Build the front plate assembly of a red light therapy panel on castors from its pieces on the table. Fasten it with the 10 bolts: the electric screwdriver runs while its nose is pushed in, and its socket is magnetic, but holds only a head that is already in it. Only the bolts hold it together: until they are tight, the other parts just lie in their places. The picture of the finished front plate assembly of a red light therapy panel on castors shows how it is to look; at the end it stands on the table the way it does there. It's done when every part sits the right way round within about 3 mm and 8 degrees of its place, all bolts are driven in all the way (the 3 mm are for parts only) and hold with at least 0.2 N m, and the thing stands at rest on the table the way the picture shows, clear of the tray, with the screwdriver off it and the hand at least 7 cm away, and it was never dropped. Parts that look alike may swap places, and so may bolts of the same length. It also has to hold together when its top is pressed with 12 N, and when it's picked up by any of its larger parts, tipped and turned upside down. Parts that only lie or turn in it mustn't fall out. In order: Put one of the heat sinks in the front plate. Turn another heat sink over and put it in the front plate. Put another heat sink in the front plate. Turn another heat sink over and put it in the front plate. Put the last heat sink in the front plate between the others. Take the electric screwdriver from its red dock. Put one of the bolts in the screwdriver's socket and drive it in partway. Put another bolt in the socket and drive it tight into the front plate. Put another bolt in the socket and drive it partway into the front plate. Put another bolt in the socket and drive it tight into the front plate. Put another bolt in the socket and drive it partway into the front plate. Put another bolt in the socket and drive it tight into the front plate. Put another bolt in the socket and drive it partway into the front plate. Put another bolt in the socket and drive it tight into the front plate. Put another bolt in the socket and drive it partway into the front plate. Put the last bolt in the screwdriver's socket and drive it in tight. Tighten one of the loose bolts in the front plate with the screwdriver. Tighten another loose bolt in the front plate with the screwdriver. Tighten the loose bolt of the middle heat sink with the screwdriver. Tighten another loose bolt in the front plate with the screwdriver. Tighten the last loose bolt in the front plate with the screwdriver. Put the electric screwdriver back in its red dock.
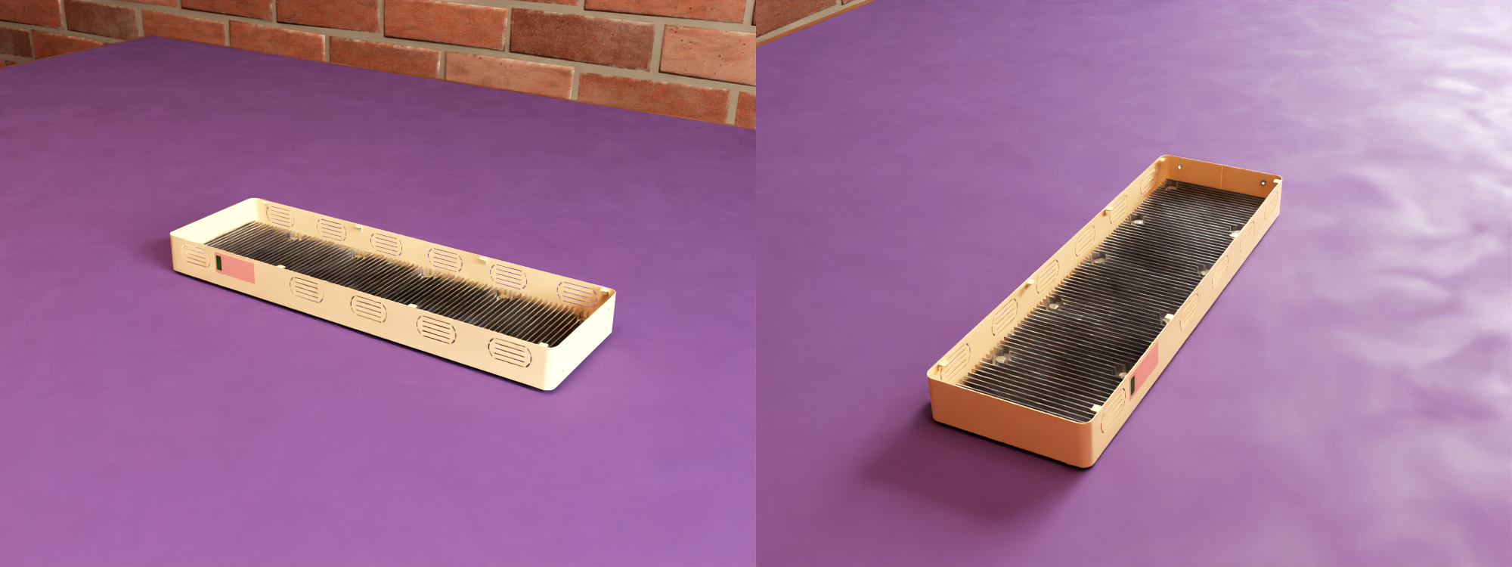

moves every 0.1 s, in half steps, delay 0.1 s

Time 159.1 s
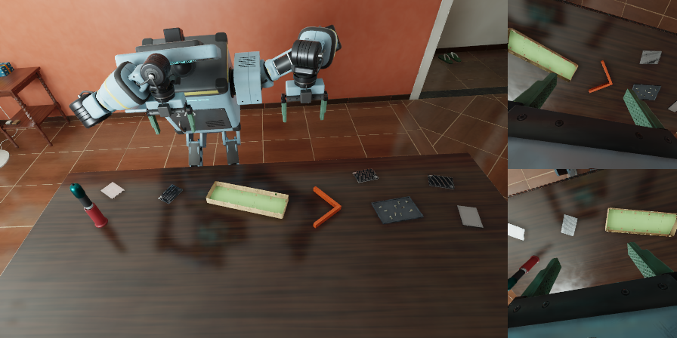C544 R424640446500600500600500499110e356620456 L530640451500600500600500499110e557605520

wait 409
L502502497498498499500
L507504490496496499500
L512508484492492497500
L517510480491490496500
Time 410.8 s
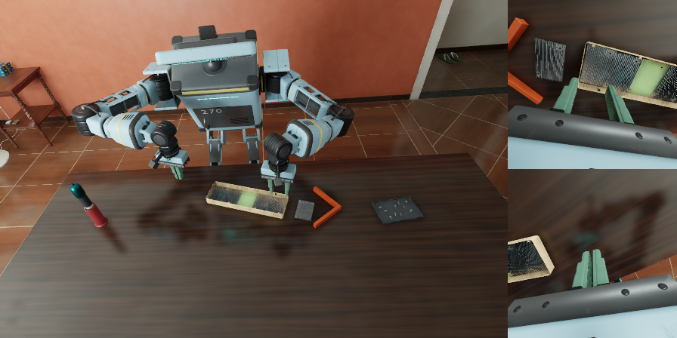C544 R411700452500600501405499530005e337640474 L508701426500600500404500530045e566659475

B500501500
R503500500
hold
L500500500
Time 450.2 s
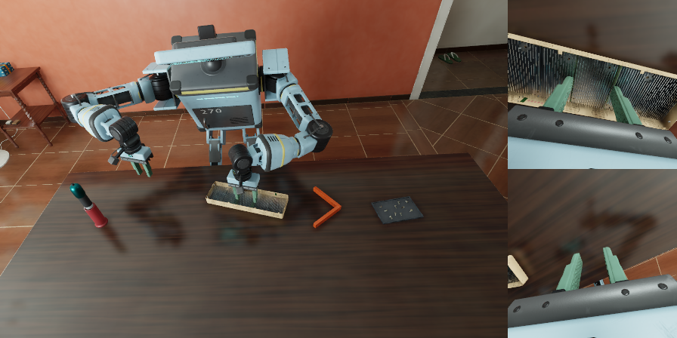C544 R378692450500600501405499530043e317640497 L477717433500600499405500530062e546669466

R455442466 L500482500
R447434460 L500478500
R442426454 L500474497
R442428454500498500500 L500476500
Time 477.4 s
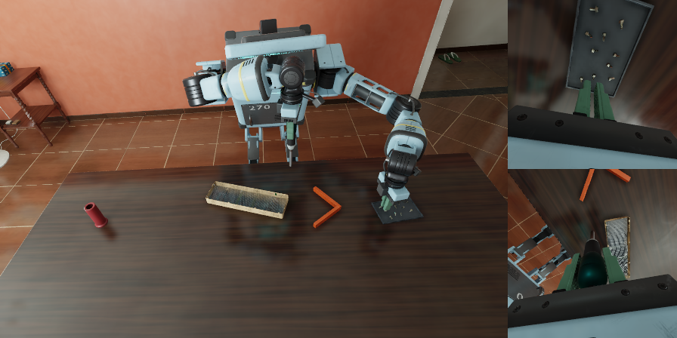C544 R521650445500600500474500404034e448613464 L602714413500600501517501401008e629661485

L496508499
L497510498500498500500
L498510499
L500512500
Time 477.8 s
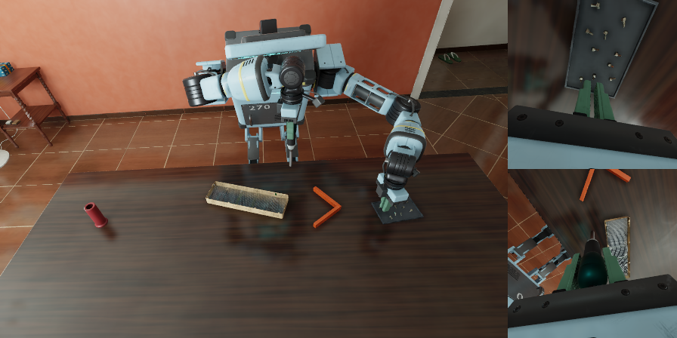C544 R521650445500600500474500404034e448613464 L601716413500600500518500402008e629662485

L500512500
L498510499
L500508500
L500508500
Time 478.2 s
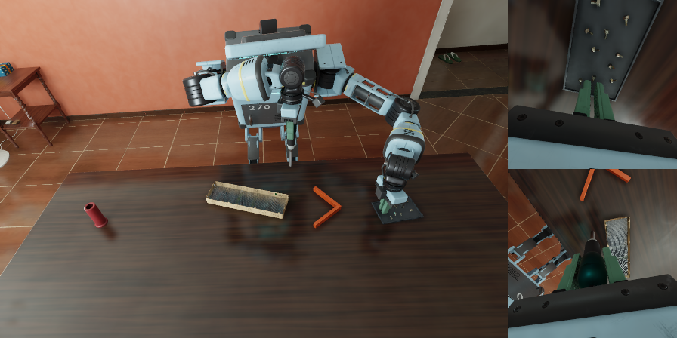C544 R521650445500600500474500404034e448613464 L601718413500600500518500402008e629663485

L500508500
L500508500
hold
L499504502
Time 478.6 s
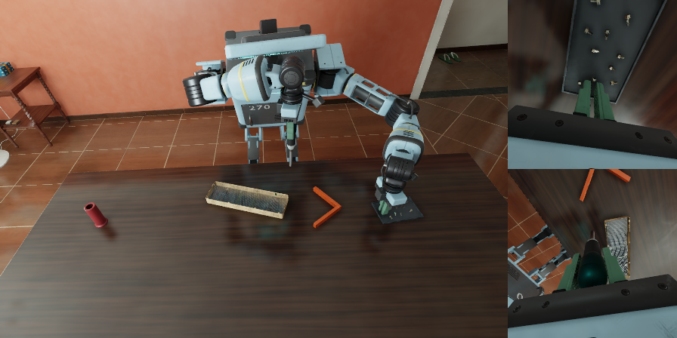C544 R521650445500600500474500404034e448613464 L601720413500600500518500402008e629664485

L499504502
L502504501
L502504501
L500500500
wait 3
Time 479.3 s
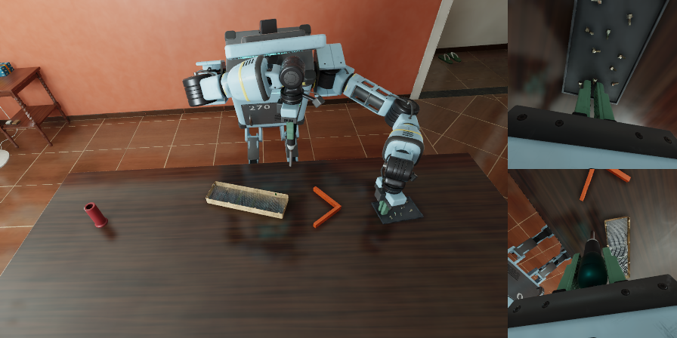C544 R521650445500600500474500404034e448613464 L601720413500600500518500402008e629664485

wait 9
L502500501
hold
L504500501
hold
hold
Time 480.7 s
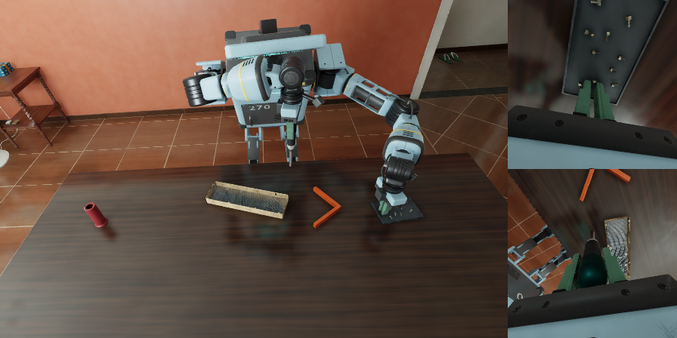C544 R521650445500600500474500404034e448613464 L602720413500600500518500402008e629664485

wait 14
L498500499
hold
hold
hold
hold
hold
hold
hold
hold
hold
hold
hold
L500500500500500500492
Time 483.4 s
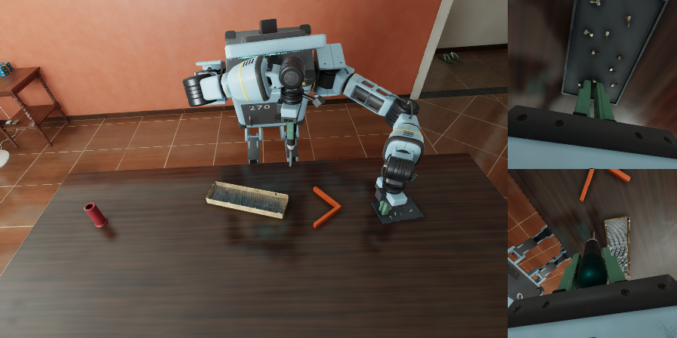C544 R521650445500600500474500404034e448613464 L602720413500600500518500402008e629664485

hold
hold
hold
hold
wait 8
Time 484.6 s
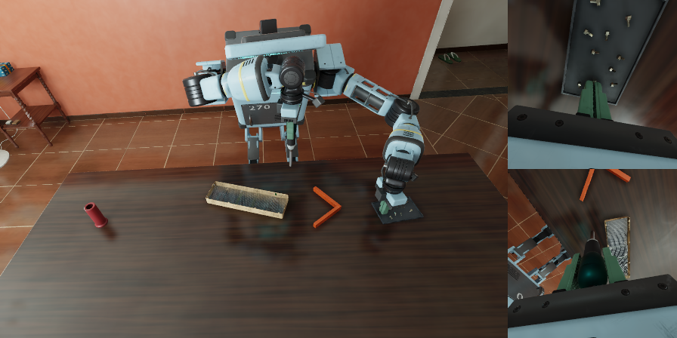C544 R521650445500600500474500404034e448613464 L602720413500600500518500402002e629664485

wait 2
L500496500
L500490500
L496482502499504502500
R502500501 L489474505499514504500
R502502501 L480468508500528510500
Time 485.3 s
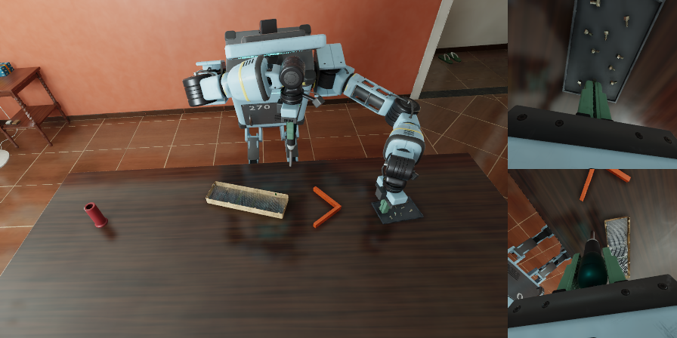C544 R521650445500600500474500404034e448613464 L601718413500600500517500401002e629663485

L470468511501542516500
R500502500 L460472516499554522500
R500502500 L450474519497564525500
R500502500 L446478521493570527500
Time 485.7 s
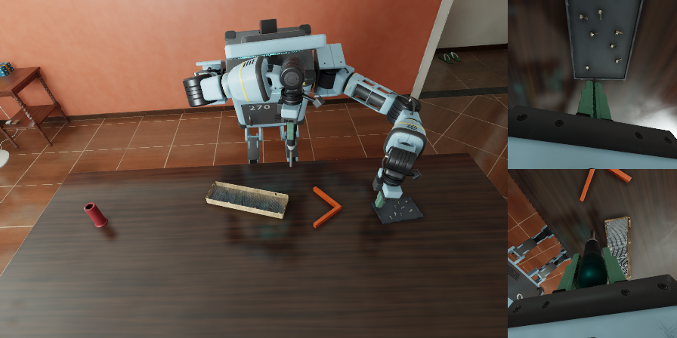C544 R521650445500600500474500404034e448613464 L595711415489599502487500401002e630662486

R500502500 L446478521492570529500
R499502502 L446480521489570529500
R499502502 L447480519485570531500
R500502500 L449478520480568532500
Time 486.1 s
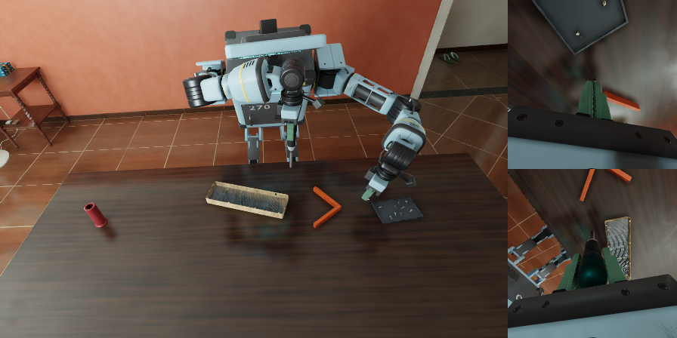C544 R521651445500600500474500404034e448614463 L583707420470595507439486422002e630663487

R502502501 L448478522477566533500
L448478522475564532500
R502502501 L446478521471562534500
R500502500 L447482519470560535500
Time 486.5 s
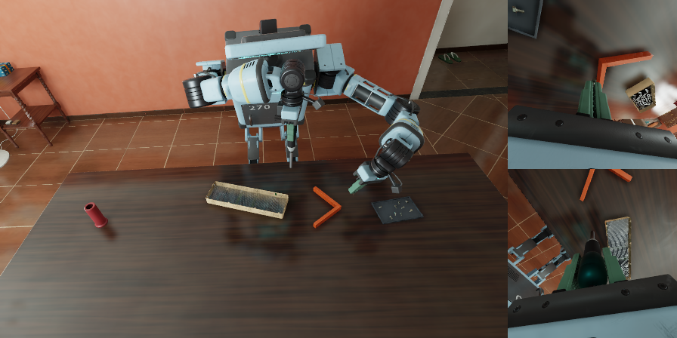C544 R521652445500600500474500404034e448614463 L571702425452587511416458465002e630666487

R500502500 L446490521467560536500
R500502500 L445496522463558535500
R502502501 L448500522459554537500
R502502501 L449504520458552539500
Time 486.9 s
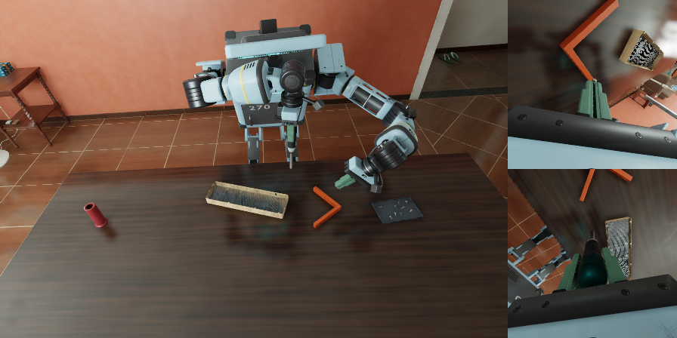C544 R521653445500600500474500404034e448615463 L559699429436575516426434516002e629671488

R502502501 L449506520456548538500e491532509
R500502500 L446508521452546540500
R499502502 L448508522449544540500
R499502502 L448510522448540539500
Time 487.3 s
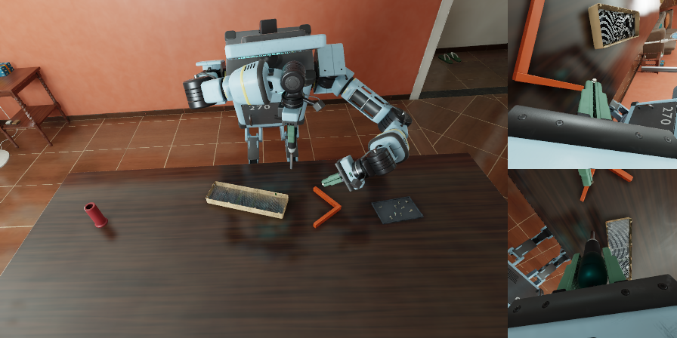C544 R521654445500600500474500404034e448615463 L548700434423560520462431562002e627679490

R500502500 L449510520447536541500
R500502500 L451510521447534541500
R500502500 L451510521444532541500
R500502500 L449508520446526538500
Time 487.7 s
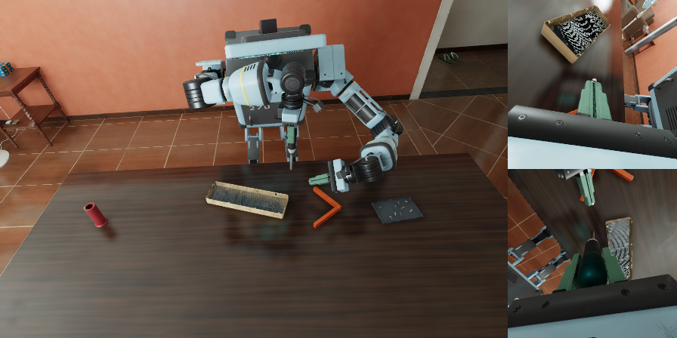C544 R521654445500600500474500404034e448615463 L537702439413543523502457590002e622690493

R500502500 L449504520455520532500
R502502501 L453502518465516525500
R502502501 L460502516478510517500
L470502511489506509500
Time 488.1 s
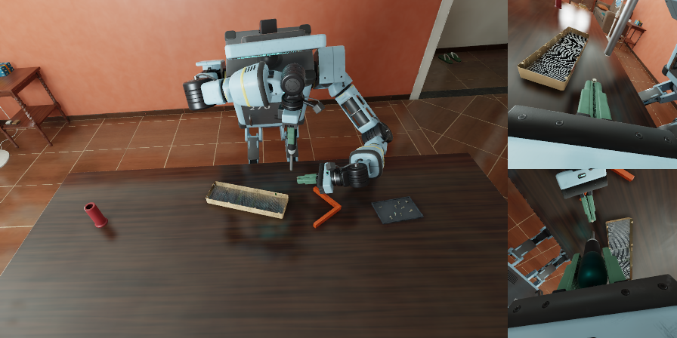C544 R521655445500600500474500404034e448616463 L526703443408529525524493597002e615699495

R500500500 L481500506
L488500504
hold
hold
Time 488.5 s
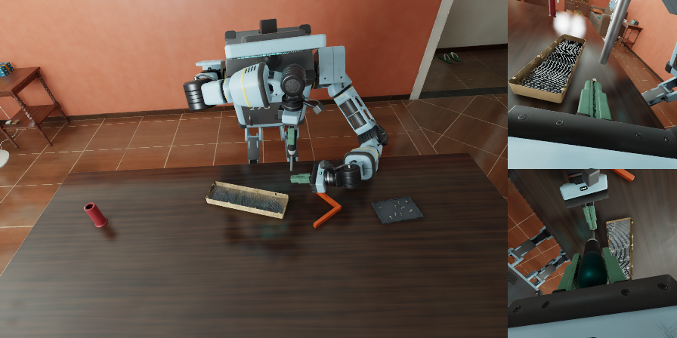C544 R522656445500600500474500404034e448616463 L521704445407526526527499596002e612701495

hold
hold
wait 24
R500498500500508500500
R500498500500518500500
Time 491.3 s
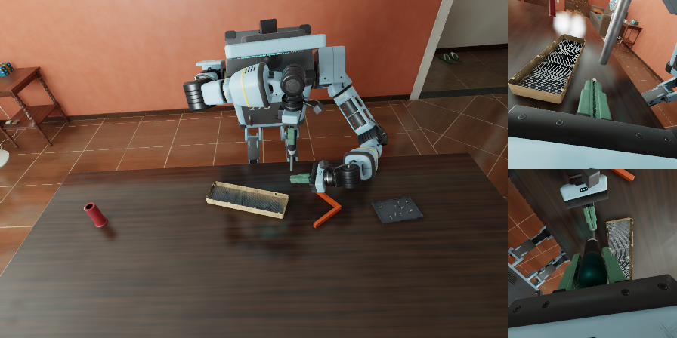C544 R522656445500600500473500404034e448616463 L520704445407526526527499596002e612701495

R500498500500532500500
R502498501500548500500
R502498501498564499500
R499498502498576499500
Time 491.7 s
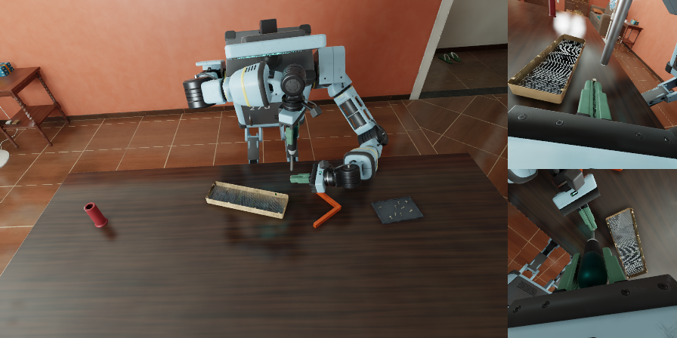C544 R522656445500600500445500416034e448615463 L520704445407526526527499596002e612701495

R497498500500580500500
R500498500500582500500
R500500500500582500500
R502498501500580500500e500478510
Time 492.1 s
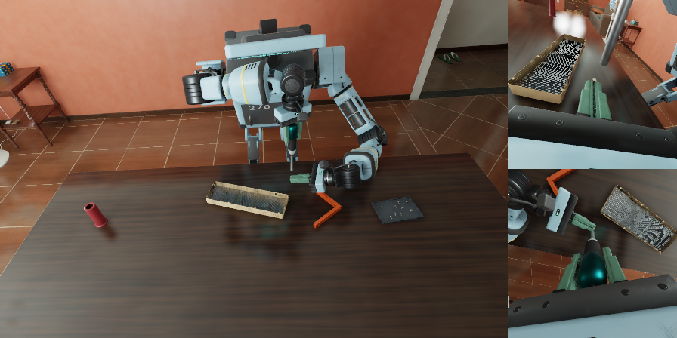C544 R522656445500600500407500463034e447612464 L520704445407526526527499596002e612701495

R500498500500574500500
R500498500500566500500
R500498500500550500500
R500498500500532500500
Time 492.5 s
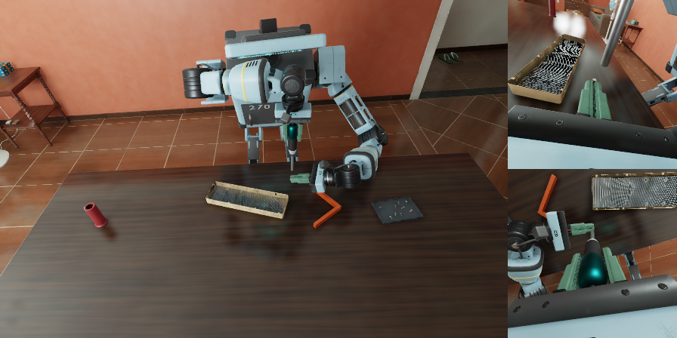C544 R522656445500600500401500515034e447608466 L520704445407526526527499596002e612701495

R499498502500518500500
hold
hold
hold
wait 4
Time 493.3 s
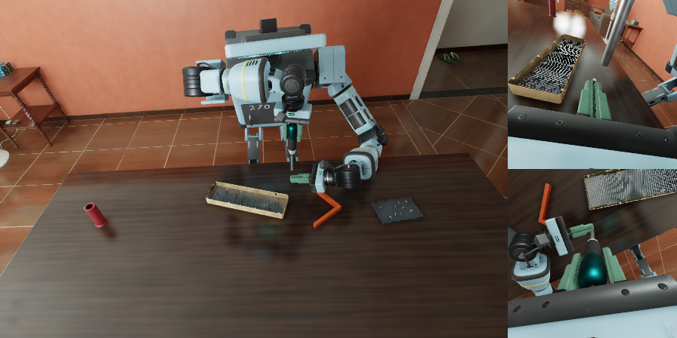C544 R521656445500600500404500526034e447607466 L520704445407526526527499596002e612701495

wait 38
R498500499500502500500
R496510495500514500500
R491520491500530500500
R493524493500538500500
R497522498500540500500
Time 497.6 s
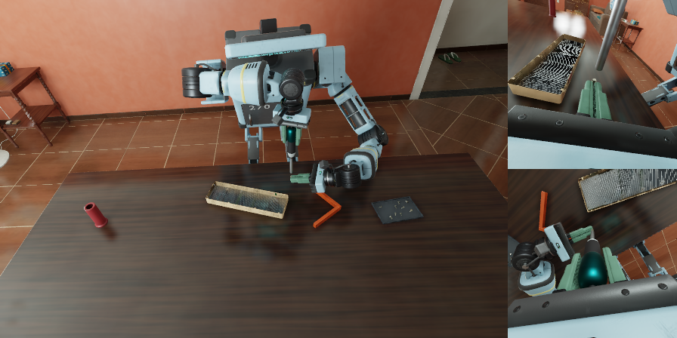C544 R520659444500600500409500541034e446608466 L520704445407526526527499596002e612701495

R499518502500538500500
R499512502500534500500 L502498501
R499506502500522500500
R500502500500506500500 L500500500
